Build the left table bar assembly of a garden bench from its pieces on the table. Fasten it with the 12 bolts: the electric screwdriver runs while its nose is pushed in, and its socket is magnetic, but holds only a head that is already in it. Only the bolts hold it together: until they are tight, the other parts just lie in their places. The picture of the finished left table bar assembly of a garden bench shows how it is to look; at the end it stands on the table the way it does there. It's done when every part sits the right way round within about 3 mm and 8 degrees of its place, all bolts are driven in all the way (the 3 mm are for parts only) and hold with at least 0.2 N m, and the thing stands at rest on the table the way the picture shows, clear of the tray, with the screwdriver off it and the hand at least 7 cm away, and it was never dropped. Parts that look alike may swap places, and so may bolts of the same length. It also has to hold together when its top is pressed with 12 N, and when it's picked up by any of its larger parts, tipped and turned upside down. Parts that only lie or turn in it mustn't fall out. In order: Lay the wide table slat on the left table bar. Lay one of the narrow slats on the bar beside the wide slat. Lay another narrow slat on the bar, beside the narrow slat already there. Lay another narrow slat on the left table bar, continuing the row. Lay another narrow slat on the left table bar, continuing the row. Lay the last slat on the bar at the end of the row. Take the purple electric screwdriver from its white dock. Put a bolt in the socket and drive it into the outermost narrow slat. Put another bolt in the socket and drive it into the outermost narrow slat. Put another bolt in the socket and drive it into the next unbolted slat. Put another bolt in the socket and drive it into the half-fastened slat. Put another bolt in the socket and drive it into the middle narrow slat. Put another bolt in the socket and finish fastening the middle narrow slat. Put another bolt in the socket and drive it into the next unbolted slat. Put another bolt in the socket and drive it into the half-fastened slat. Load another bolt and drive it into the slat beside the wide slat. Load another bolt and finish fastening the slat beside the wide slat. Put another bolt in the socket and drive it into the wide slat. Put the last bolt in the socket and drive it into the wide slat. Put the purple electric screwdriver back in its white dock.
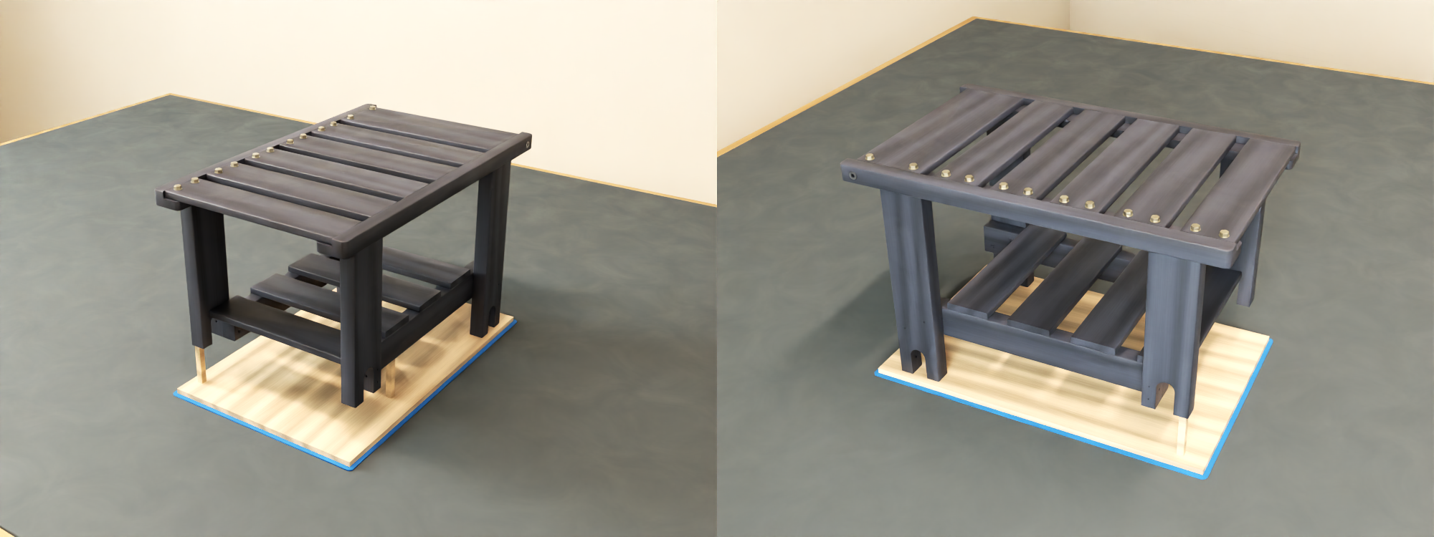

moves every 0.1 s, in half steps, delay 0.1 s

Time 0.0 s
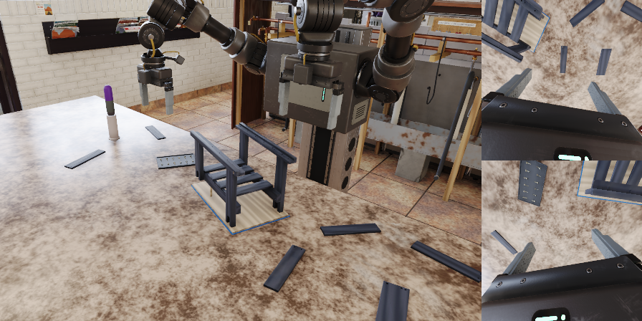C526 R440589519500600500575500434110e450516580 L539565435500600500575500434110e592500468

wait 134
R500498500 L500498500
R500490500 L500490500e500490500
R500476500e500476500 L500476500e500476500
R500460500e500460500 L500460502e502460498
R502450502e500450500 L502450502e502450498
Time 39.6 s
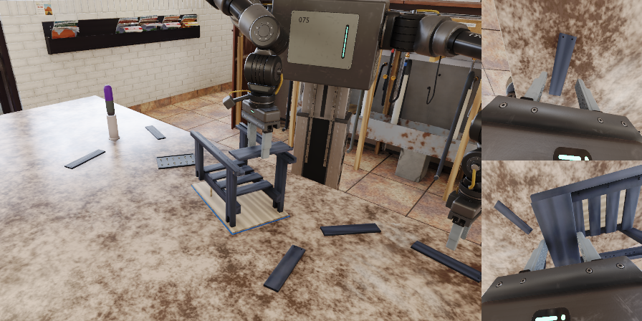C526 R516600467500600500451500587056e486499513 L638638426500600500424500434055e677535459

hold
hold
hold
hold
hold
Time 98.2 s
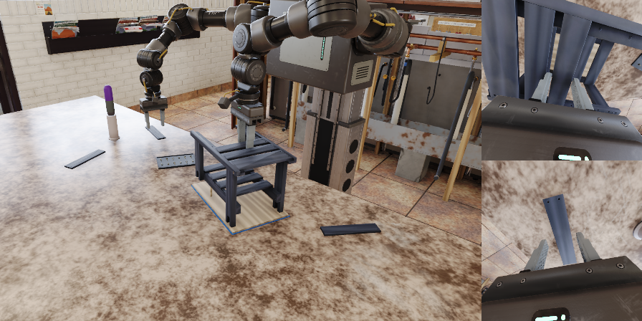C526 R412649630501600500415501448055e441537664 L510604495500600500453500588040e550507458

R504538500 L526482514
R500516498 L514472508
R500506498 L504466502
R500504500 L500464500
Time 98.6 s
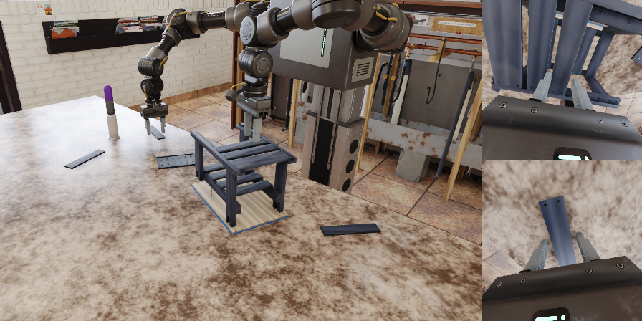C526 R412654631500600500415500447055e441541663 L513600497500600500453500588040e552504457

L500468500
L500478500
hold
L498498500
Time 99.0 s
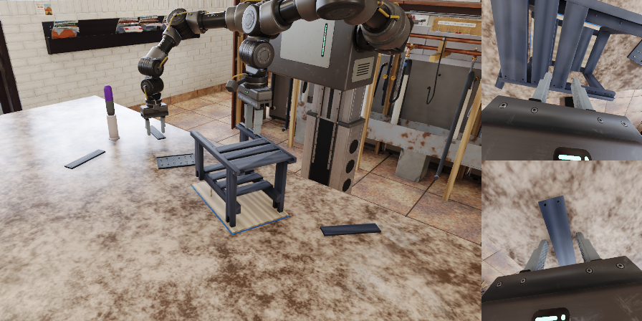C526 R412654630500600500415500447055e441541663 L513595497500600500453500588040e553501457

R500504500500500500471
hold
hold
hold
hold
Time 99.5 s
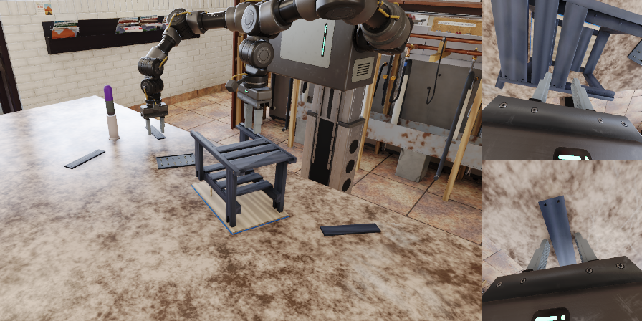C526 R412654630500600500415500447037e441541663 L513595497500600500453500588040e553500457

hold
hold
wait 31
R502492502
R502476498500498500500
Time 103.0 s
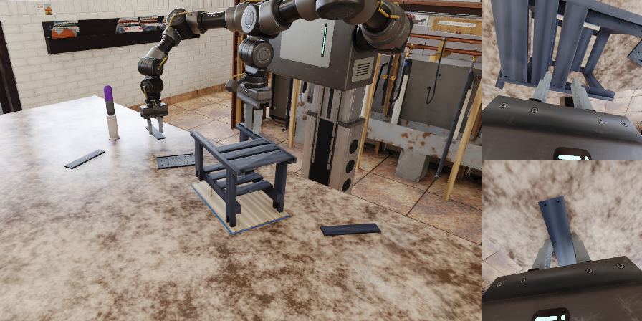C526 R412654630500600500415500447036e441540663 L513595497500600501453500588040e553500458

R512450480500494500500
R530428458500486500500
R551420436500480500500 L508494496
R561424425500476500500 L516486492
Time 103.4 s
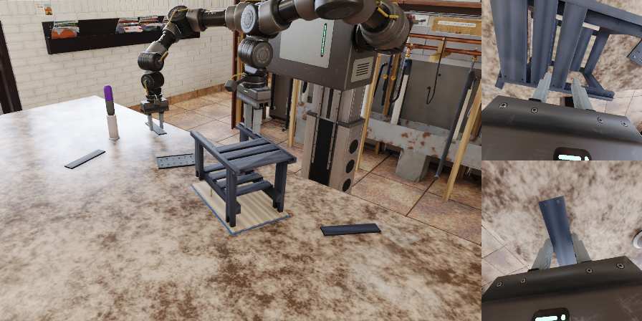C526 R416644625500600500418499442036e441535666 L513595497500600500453500588040e553500457

R565434417502474498500 L540484480500504500500
R565440413502472498500e480474454 L568492465500506500516
R565446411500470498500 L590504451500508500500e582498449
R565450413500468500500e477474436 L599514447500510500500
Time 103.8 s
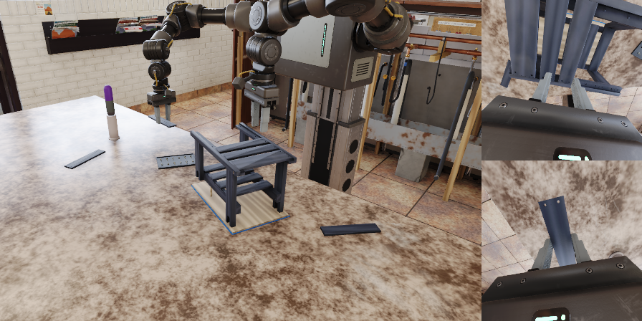C526 R428631609500600500430500428036e438530659 L522592492500600500455500589040e564498450

R565454413500466500500 L598532449500514500500
R567448409500466500500 L588538453500514500500
R571454409500464498500e481470404 L588558455500514498500
R567452407500464498500 L582560455500514500500
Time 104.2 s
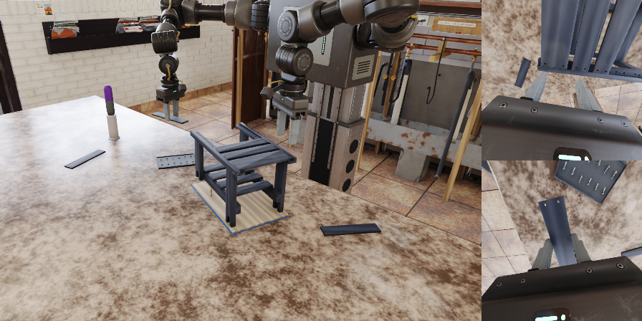C526 R441622591500600500448500414036e434525643 L541599482500600500463500593056e580504440

R567454407500462498500 L584564455500516500500
R571456407500462500500 L582564455500516500500
R571462409500462500500 L576570457500514500500
R571464407500462500500e513468380 L570574459500514500500
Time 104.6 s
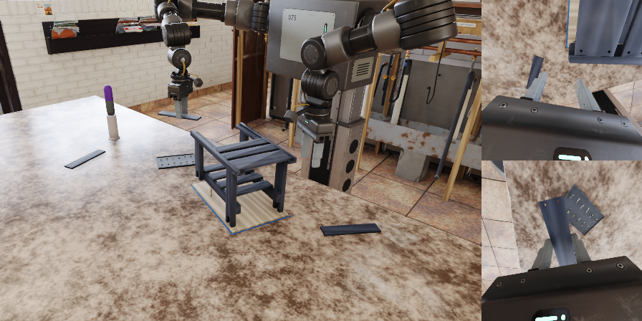C526 R454613573500600500472500404036e432519621 L557612472500600501473499596056e597517433

R569466407500464498500e525450378 L568576459498512500500e582558489
R569464407500462500500e535442378 L570578459498512500500
R571462409500464500500 L572576461500512500500e596568499
R573464409500464500500e543466394 L572574463500510500500
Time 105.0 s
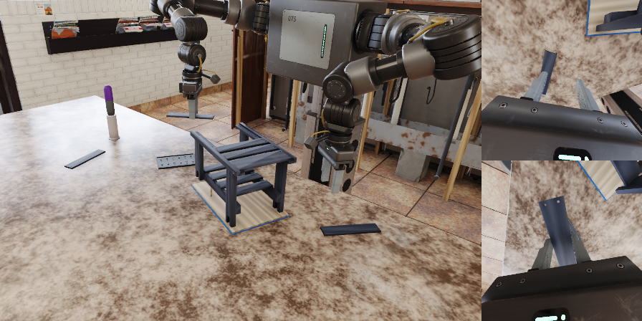C526 R465607556500600500494500400036e436512603 L568625465500600500480500598056e609525432

R571468411500466500500 L560560471500506500500
R569468411498466500500 L540538480498504502500
R569480413500468498500 L520522492
R569478409500468498500 L506506498
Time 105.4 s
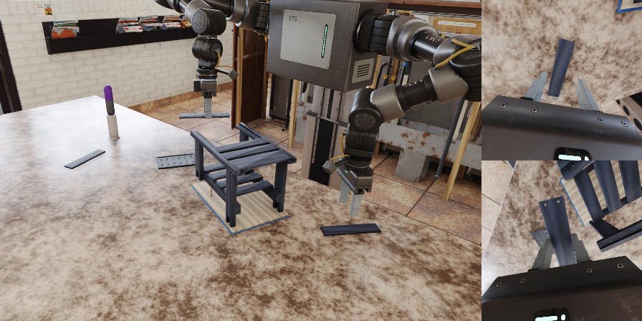C526 R481600536500600500521500402036e448505577 L581638458500600500486500599056e626535433

R569480407500472500500 L500500500500500500500
R571482403498472500500
R569490403498476500500
R567500409498478500500
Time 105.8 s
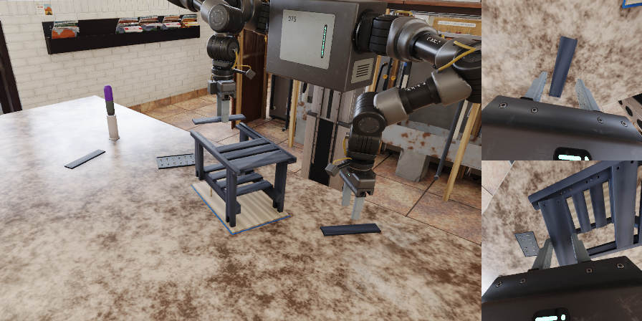C526 R494596517500600501540501408036e462504560 L581638458500600500486500599056e626535433

R551514430498484500500
R528526460
R508524484498496500500
hold
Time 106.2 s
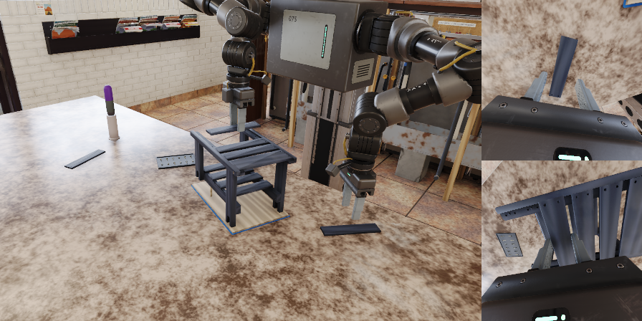C526 R503599504500600500548500412036e470507551 L581638458499600500486500599056e626535433

R498502502500500500500
hold
hold
hold
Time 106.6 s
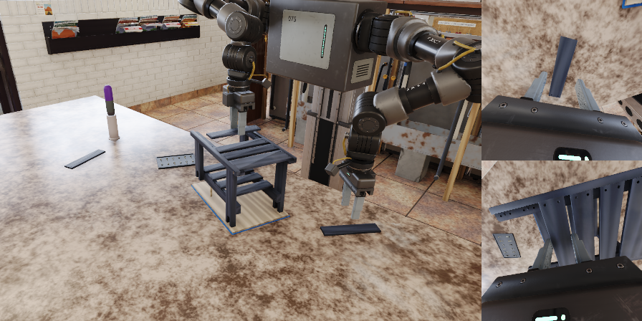C526 R503600504500600500548500413036e470507551 L581638458500600500486500599056e626535433

hold
hold
hold
hold
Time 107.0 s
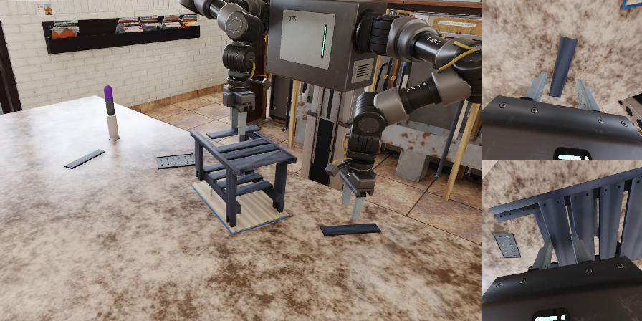C526 R503600504500600500548500413036e470507551 L581638458500600500486500599056e626535433

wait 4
R498504500498500502500
R496512500496500504500
R494520500496500506500
R494522498496500506500
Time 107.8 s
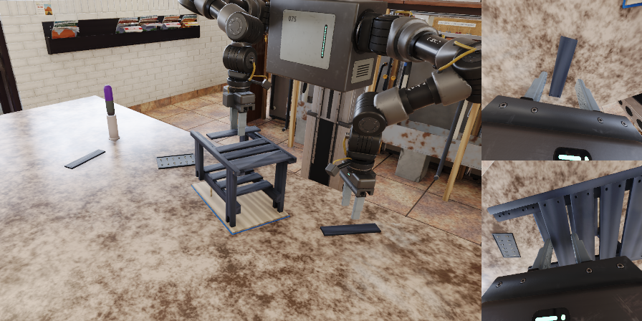C526 R502601504499600499548500413036e470508551 L581638458500600500486500599056e626535433

R496518498496500506500
R500514500
R502510502
R504508504
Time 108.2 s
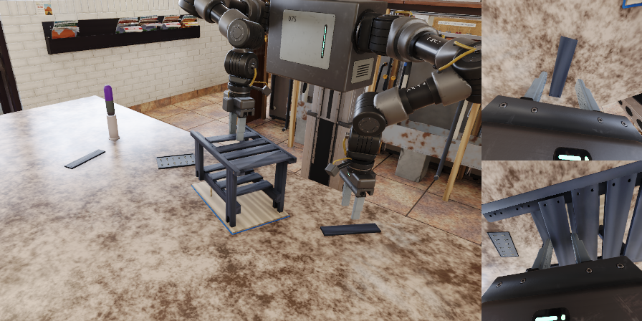C526 R501605504495600497548500412037e471510550 L581638458500600500486500599056e626535433

R504504504
R504502504
R504502504
R506502504
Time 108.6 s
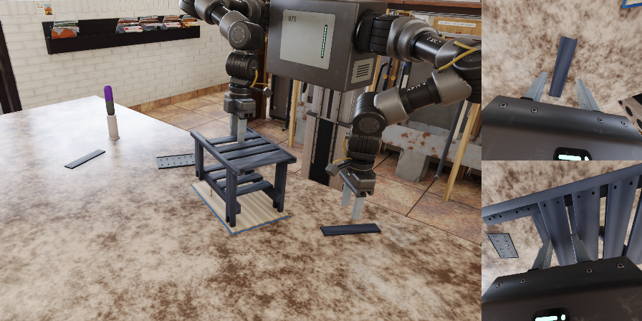C526 R502606504495600497548499412036e471510550 L581638458500600500486500599056e626535433

R508502504502498498500
R506502504504498496500
R504502504504500494500
R504502504504500492500
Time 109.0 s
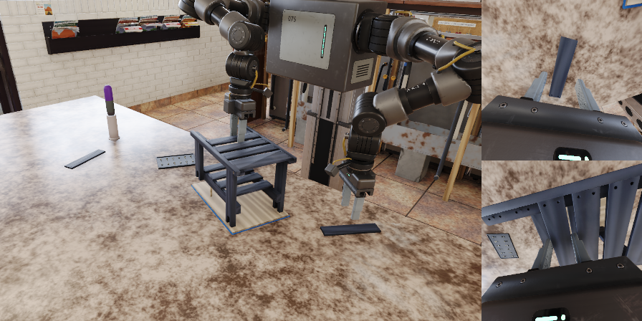C526 R502606504496600498548500412036e471511550 L581638458500600500486500599056e626535433

R504502502
R504502500
R504502498
R504502496502500498500
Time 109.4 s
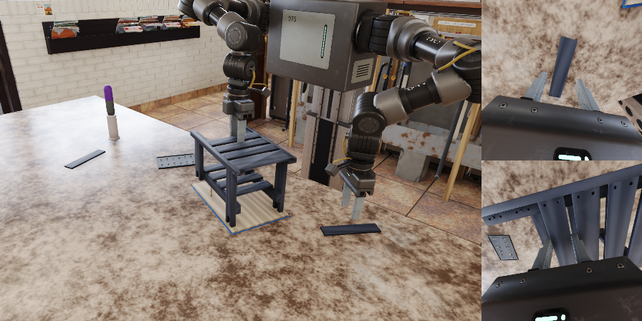C526 R502606504499600499548500412036e470512550 L581638458500600500486500599056e626535433

R504502496
hold
R502502498
R500504500500500498514
R500504502500500498503
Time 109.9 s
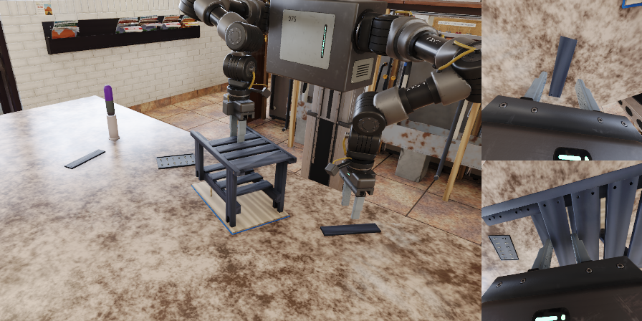C526 R502606504499600500548500412036e471512550 L581638458500600500486500599056e626535433

hold
hold
hold
hold
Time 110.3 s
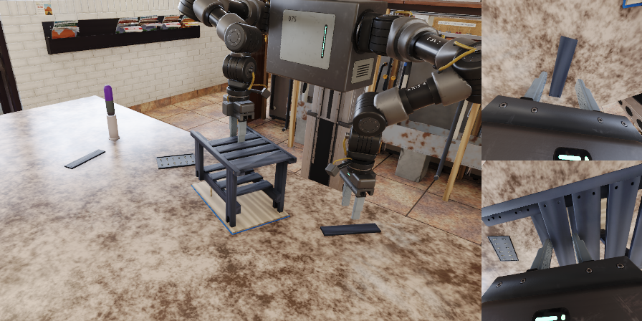C526 R502607504500600500548500412039e470512550 L581638458500600500486500599056e626535433

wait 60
L500500500
R494498498 L502510500
R490498496 L502522500
R480496490 L502544500
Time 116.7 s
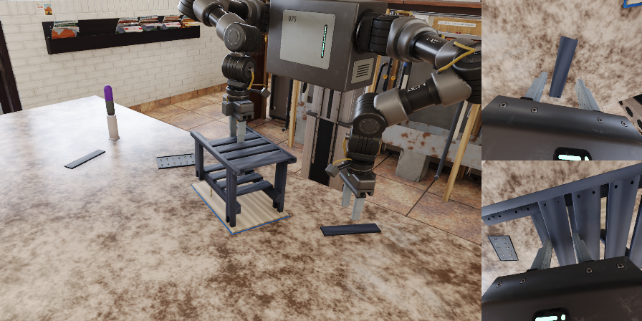C526 R501607504500600500548500412039e470512550 L581640458499600500486500599056e626536433

R474494486 L502560498500502500500
R466490482 L504562500
R464490482 L502550500
R468484484 L500534502
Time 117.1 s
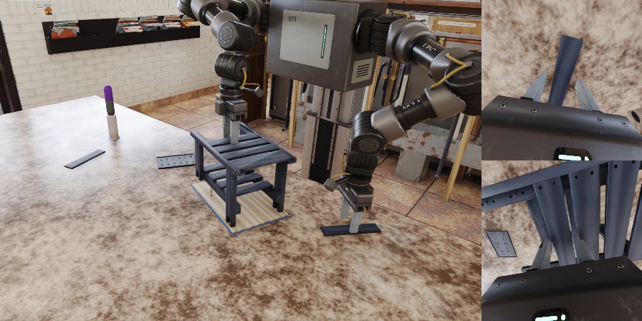C526 R495605501500600500548500412039e469511551 L582652458500600500487500599056e624543433

R476480488 L500522502
R486472492 L500512502
R494470498 L500506500e504512502
R500464500e504470506
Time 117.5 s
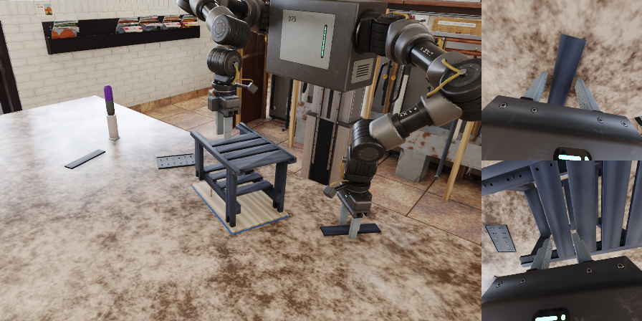C526 R492600499500600500548500412039e469508552 L582654458500600500487500599055e623545433

R500466502 Le510514504
R500474500 L500504500
hold
R500498498
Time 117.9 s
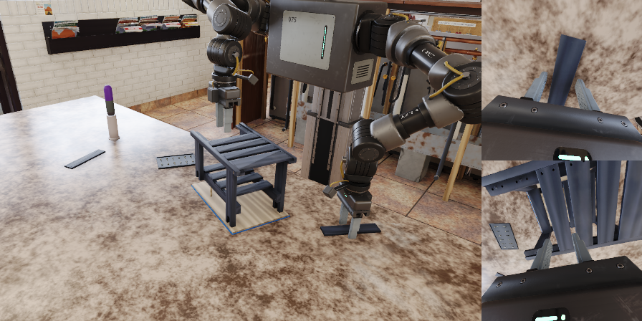C526 R492595499500600500548500412039e470504553 L582654458500600500487500599055e625547434

L500504500500500500471
hold
hold
hold
hold
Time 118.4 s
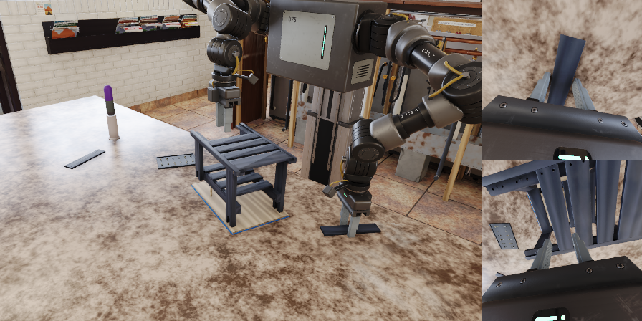C526 R492596499500600500548500412039e470504553 L582654458500600500487500599037e624547434

hold
hold
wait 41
L500500498
L500486498
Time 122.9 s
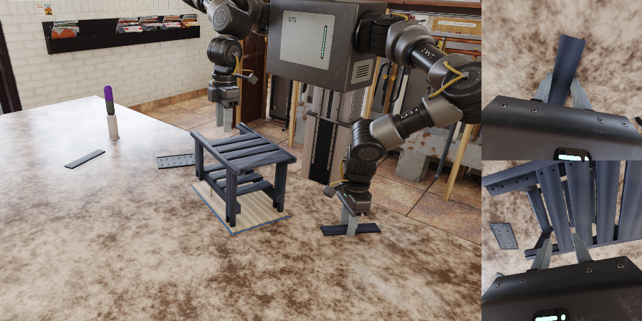C526 R492596499500600500548500412039e470504553 L582654458500600500487500599037e624547434

L500476500
L500478500
R500496504500502500500
R498492504500510500500
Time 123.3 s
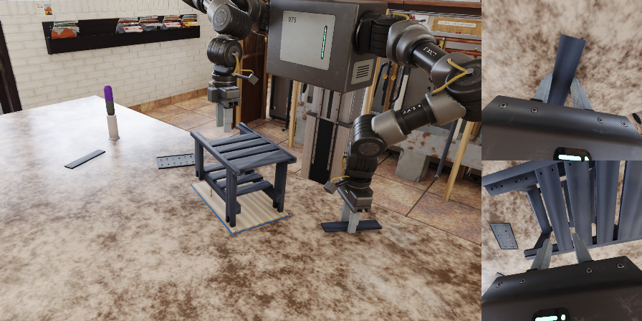C526 R492595499500600500548500412039e470504553 L582651458499600500487500599037e626545434

R494488506500522500500e496478508
R486486516500544500500
R478486526500562500516
R474492530500574498500
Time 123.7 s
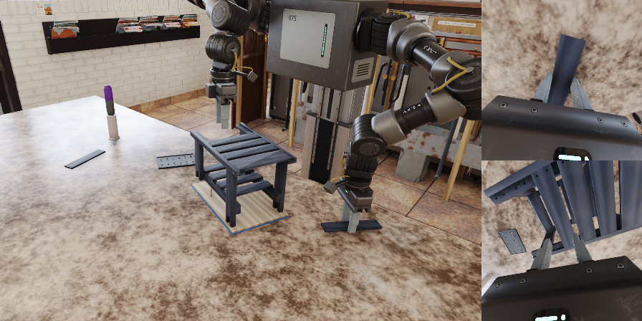C526 R490593502500600500523500403039e467502555 L582651458500600500487500599037e625544434

R472494528500578498500 L496488502
R474498526500578500500e474500526 L490452504500502500500
R478498524500578500500e484486522 L484416506500504500500
R478496522500578500500 L478394510500506500500
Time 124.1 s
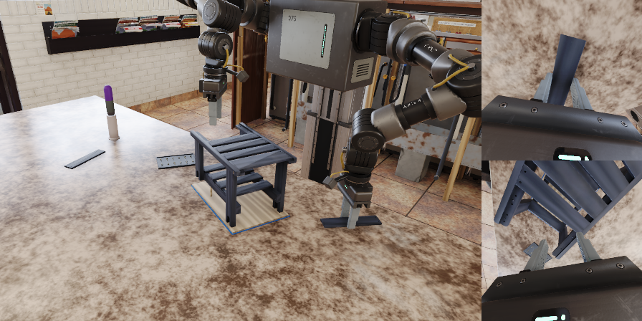C526 R485592507500600500470500405055e462502561 L580643459499600500488500599037e626540433

R478496524500580500500 L476390514500506498500
R476500524500580500500e482498522 L470388514500506498500
R476500522500580500500e486490522 L466392512500506498500
R478500518500580500500 L462394514500508498500e460418498
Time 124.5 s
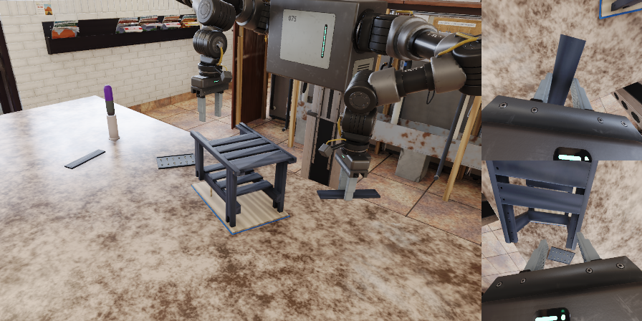C526 R480592512500600500425499434055e459501565 L574621461499600500492500600037e622528432

R480498518500580500500e482502520 L460396518500508498500e450408502
R480500520500578500500e486492520 L452398524500508498500e440398509
R480498522500578500500 L440406529500508498500e432402513
R482500522500580500500 L426422533500510498500
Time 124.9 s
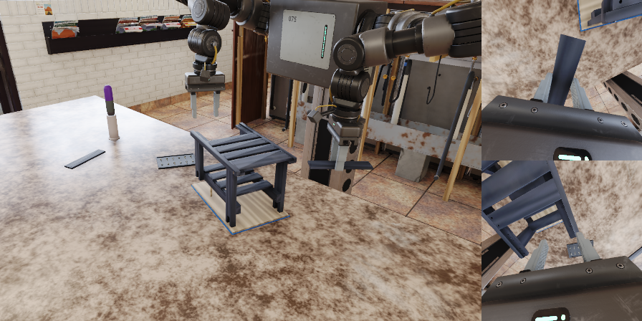C526 R476592515499600500402499482055e456500569 L565602466499600500498500600037e611510434

R482500520500580498500e482504520 L414444537502510500500
R480500518500578498500e488490518 L404468541502508500500
R480500516500578500500 L398488545500508500500
R482500516500578500500 L398508547500508500500
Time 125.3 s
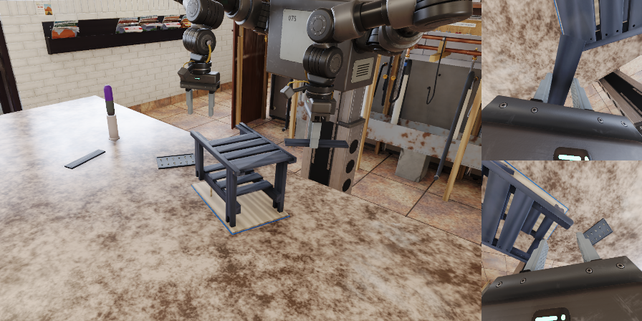C526 R473591519500600500407500536055e453500573 L547594474500600500504500600037e590501438

R482502518500580500500 L398520549500508502500e384508535
R482500518500578500500e492494518 L398524545500508502500
R482500518500578500500e496486518 L398520543500508502500
R484498518500578500500 L398514543500508500500
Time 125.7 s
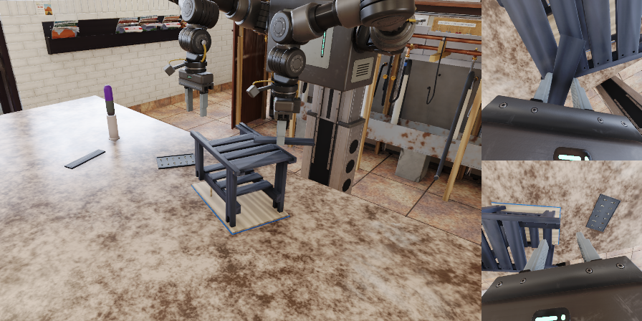C526 R469592522500600500438500579055e450500576 L527598483500600500509500600037e568503446

R484498518500580500500 L396506545500508502500
R482500520500580500500e490496518 L396500547500508502500
R480500520500580500500 L398492547500506502500
R482498520500580500500e490494520 L402480543500506500500
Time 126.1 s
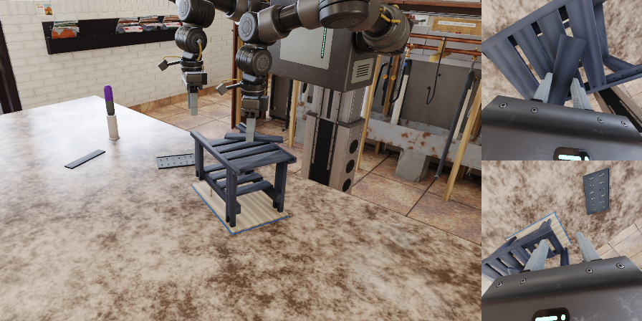C526 R466592526499600500489500599055e448500580 L507598493500600500514500599037e551505458

R484500520500580498500 L414474539
R482500520500578500500 L438474527500502502500
R480500520500578500500e492496520 L462482518
R482500518502578500500e496486518
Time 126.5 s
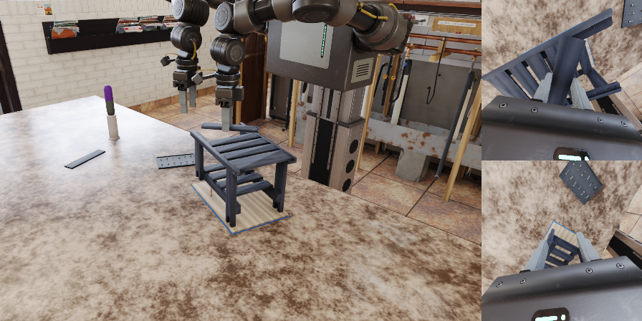C526 R462592530500600500536500593055e446501584 L494594499500600500516500599037e543503467

R482498518500578500500 L498498500500502500500
R482500520500578500500
R480500522500580500500 L500500500
R478502522500580498500e490502524
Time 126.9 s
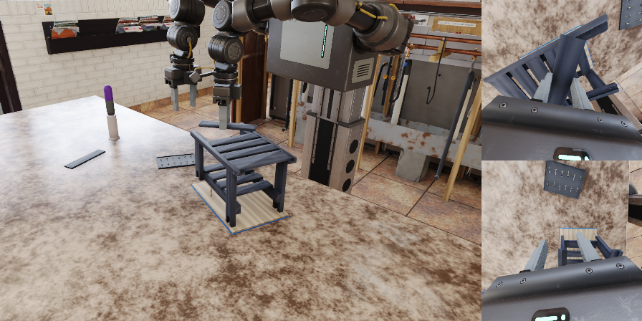C526 R458592534500600500583500556055e443501589 L493594499500600500517500599037e542503469

R478500522500580500500e496488522
R480500524500578500500
R480500524500580500500e490500526
R476502524500580500500
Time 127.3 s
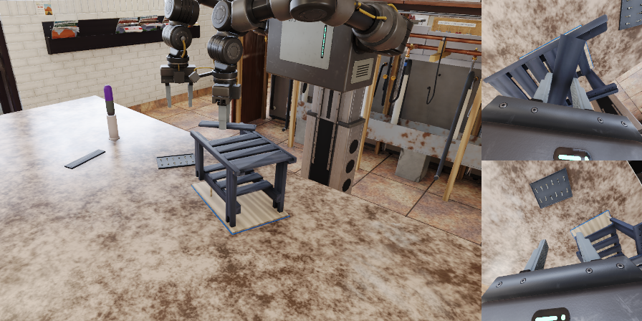C526 R454592539500600500600500505055e441501595 L493593499500600500517500599037e542503469

R472500524500578500500
R472498526500574500500
R474496524500566500500e494494528
R480498520500550500500e500484520
